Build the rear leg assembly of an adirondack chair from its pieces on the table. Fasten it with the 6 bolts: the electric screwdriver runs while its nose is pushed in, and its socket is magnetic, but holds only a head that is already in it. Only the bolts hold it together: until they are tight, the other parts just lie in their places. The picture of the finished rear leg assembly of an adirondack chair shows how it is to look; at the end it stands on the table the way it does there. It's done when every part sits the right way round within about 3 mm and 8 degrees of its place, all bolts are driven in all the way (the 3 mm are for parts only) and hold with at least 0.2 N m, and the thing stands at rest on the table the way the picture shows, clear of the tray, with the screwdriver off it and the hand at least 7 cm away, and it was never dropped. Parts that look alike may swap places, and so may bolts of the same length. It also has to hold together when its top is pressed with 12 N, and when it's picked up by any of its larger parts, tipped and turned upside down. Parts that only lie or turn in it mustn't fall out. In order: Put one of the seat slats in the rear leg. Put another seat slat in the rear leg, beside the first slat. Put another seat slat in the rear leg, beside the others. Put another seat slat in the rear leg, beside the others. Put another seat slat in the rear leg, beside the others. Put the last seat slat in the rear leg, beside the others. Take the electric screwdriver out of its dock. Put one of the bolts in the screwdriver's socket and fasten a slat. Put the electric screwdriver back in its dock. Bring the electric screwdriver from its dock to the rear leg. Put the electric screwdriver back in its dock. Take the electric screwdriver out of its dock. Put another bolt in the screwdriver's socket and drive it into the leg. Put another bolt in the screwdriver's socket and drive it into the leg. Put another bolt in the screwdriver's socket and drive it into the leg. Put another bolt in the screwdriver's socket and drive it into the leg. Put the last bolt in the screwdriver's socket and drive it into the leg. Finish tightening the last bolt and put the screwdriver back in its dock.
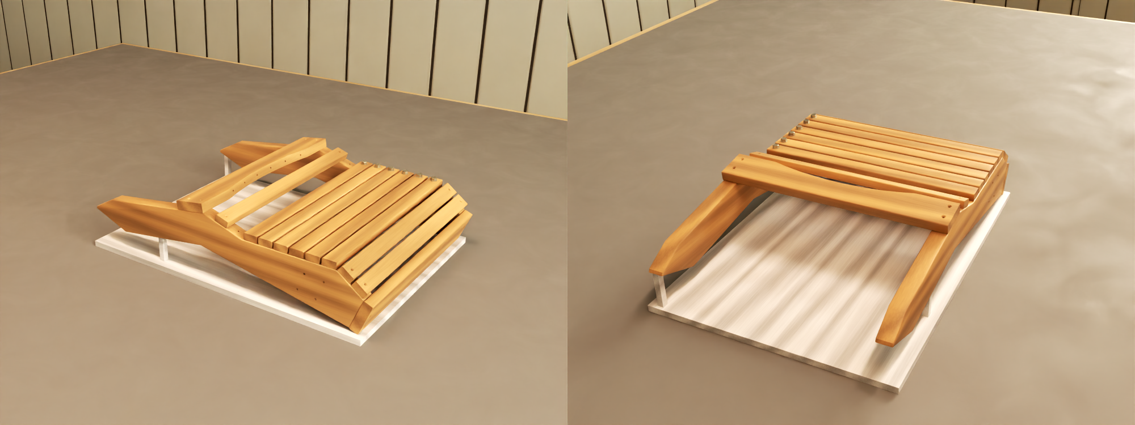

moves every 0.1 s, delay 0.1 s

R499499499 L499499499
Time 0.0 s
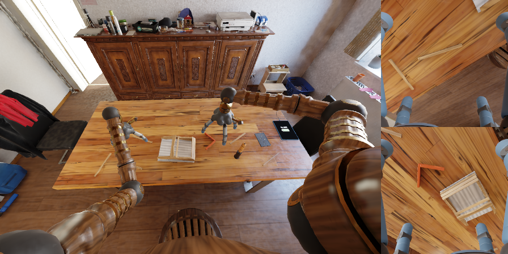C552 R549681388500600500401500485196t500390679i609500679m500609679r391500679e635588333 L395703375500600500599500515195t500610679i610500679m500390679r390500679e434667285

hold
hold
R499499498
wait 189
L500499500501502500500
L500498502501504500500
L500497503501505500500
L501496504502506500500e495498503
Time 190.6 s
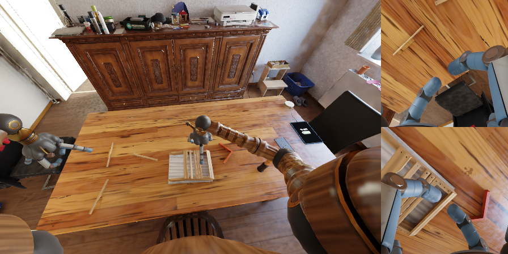C552 R516702381499596527600499506022t500479663i646500658m500520663r354500658e611644317 L329669330500600500524500403022t500521663i646500657m500479663r354500657e333596225

R497495542518500502500e493508494
R498495541518500501500
R498494541519500501500e491512491
R499497538517500501500e488518486
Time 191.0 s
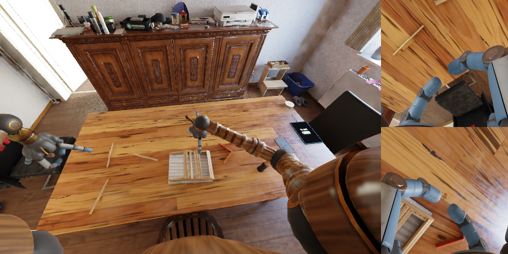C552 R515699401498586550600499506022t500479663i646500658m500520663r354500658e608648315 L329669330500600500524500403022t500521663i646500657m500479663r354500657e333596225

R500503528514500501500
R500510517510500501500
R501517507
R501520500e497505494
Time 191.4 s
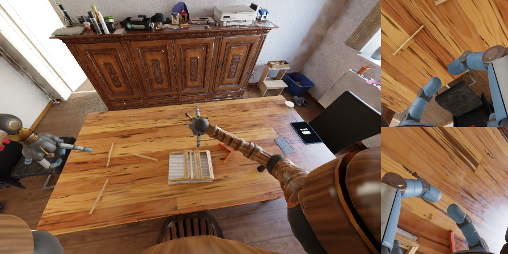C552 R514701410497579561600499505022t500479663i646500658m500520663r354500658e605651312 L329669330500600500524500403022t500521663i646500657m500479663r354500657e333596225

R501516499
R501510499
hold
hold
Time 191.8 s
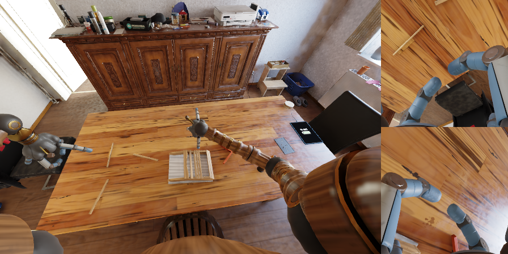C552 R514708410497579562600499506022t500479663i646500658m500520663r354500658e604654310 L329669330500600500524500403022t500521663i646500657m500479663r354500657e333596225

hold
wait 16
R501502499
R501505499e495507494
R502507498e492511490
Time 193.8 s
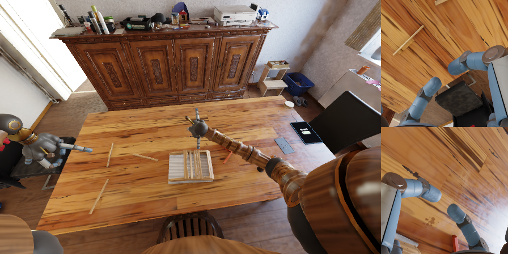C552 R514709410497579562600500506022t500479663i646500658m500520663r354500658e604654309 L329669330500600500524500403022t500521663i646500657m500479663r354500657e333596225

R502507498e492510490
R501506498
R501503498
R502501497
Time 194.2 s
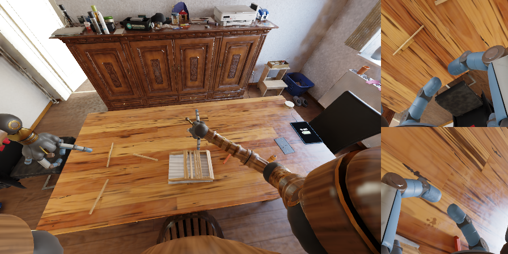C552 R514712410497579562600500506022t500479663i646500658m500520663r354500658e602658305 L329669330500600500524500403022t500521663i646500657m500479663r354500657e333596225

R502500496
hold
R501499497r498500498
hold
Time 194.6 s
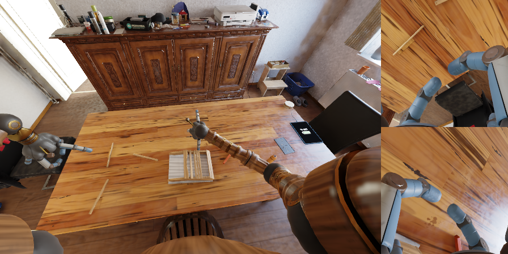C552 R514712409497579562600500506022t500479663i646500658m500520663r355500658e602658304 L329669330500600500524500403022t500521663i646500657m500479663r354500657e333596225

hold
R500498499
R500496499
R501492499
R501488500
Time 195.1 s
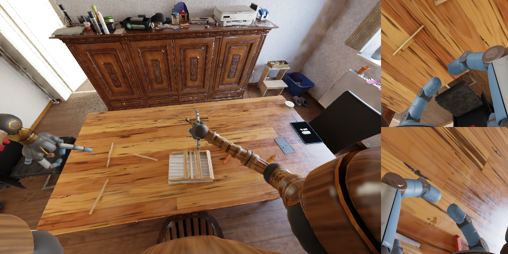C552 R514711408497579562600500506022t500479663i646500658m500520663r355500658e602658304 L329669330500600500524500403022t500521663i646500657m500479663r354500657e333596225

R502482500500500500500r497500497
R502477500e502494509
R502473501r499500499
R502472501r501500501
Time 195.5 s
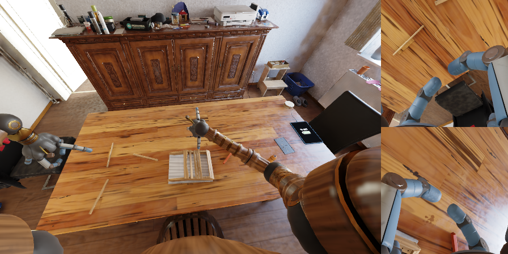C552 R514704409497578562600500506022t500479663i646500658m500520663r353500656e603657306 L329669330500600500524500403022t500521663i646500657m500479663r354500657e333596225

R501471499e501492511
R501471498
R501476499r501500501
R501483500e500494510
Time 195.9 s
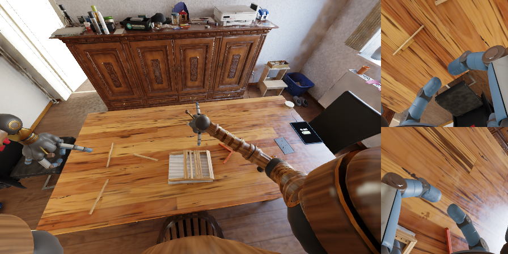C552 R514691409497579562600500506022t500479663i646500658m500520663r353500657e604654309 L329669330500600500524500403022t500521663i646500657m500479663r354500657e333596225

R501491500
hold
hold
hold
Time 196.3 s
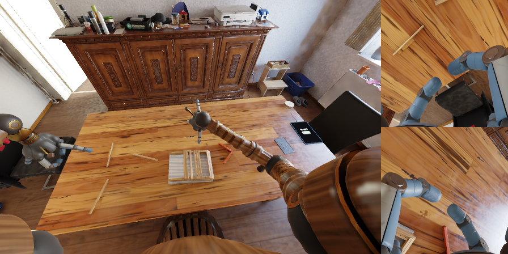C552 R514687409497579562600500506022t500479663i646500658m500520663r354500657e604652312 L329669330500600500524500403022t500521663i646500657m500479663r354500657e333596225

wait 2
R502501495499500500500
R502503489496500500500
R502505481494500500500
R501507475491500500500e499502498
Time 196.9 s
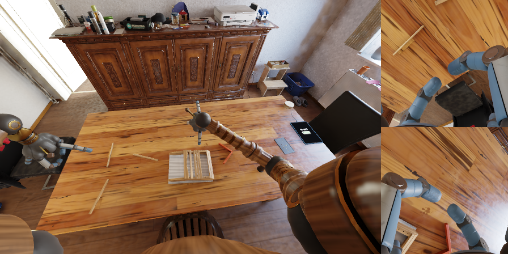C552 R515688406497581559600500506022t500479663i646500658m500520663r354500658e604653311 L329669330500600500524500403022t500521663i646500657m500479663r354500657e333596225

R502510468489500499500
R503512465487500499500e497504496
R503514463486500499500
R503515462486500499500e496505495
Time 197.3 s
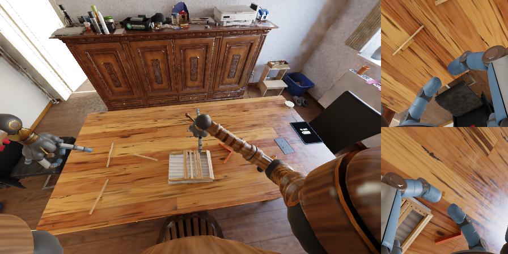C552 R515693392498589545600500506022t500479663i646500658m500520663r354500658e604655308 L329669330500600500524500403022t500521663i646500657m500479663r354500657e333596225

R503514463485500499500
R504513464485500499500
R504513463485500499500e495506493
R504514462486500499500
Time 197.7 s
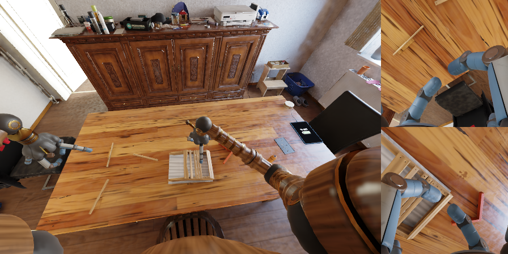C552 R516700375498597525600500506022t500479663i646500658m500520663r354500658e602658303 L329669330500600500524500403022t500521663i646500657m500479663r354500657e333596225

R504514464486500499500
R502516467487500499500e494506493
R502519474490500499500
R502522481492500499500
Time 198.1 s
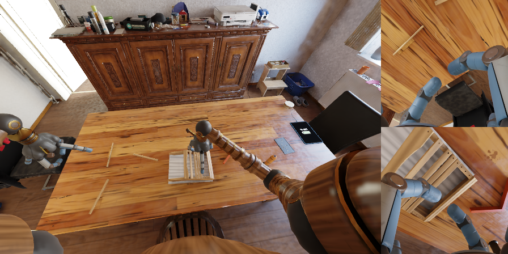C552 R517706360500600507600500506022t500479663i646500658m500520663r354500658e601661298 L329669330500600500524500403022t500521663i646500657m500479663r354500657e333596225

R503525488
R502526494498500500500e499502494
R501523498
R501519499
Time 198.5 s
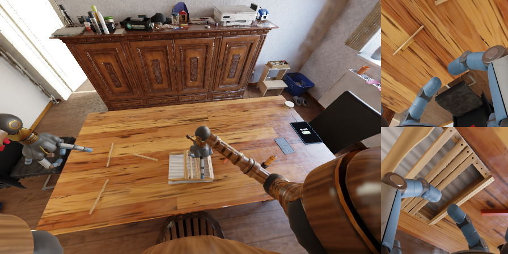C552 R517718355500600501600500507022t500479663i646500658m500520663r354500658e601664294 L329669330500600500524500403022t500521663i646500657m500479663r354500657e333596225

R502514499
R502508499500500500500
R502503499
hold
